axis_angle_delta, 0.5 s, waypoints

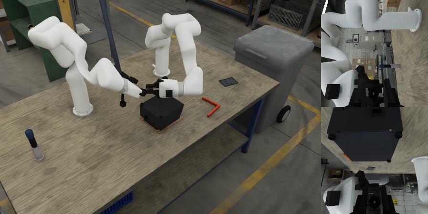R 420 -135 258, 0 77 -64, -100 0 0, 16. L 425 -77 252, -64 -76 -2, 2 1 -100, 26. Camera 1377 -847 1172, -57 50 -65, 66 75 1

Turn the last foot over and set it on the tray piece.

right position: 0.0 0.0 0.0; gripper: 1.0
left position: -0.1 -0.9 0.1; rotation: -0.26 -0.59 0.76 0.1
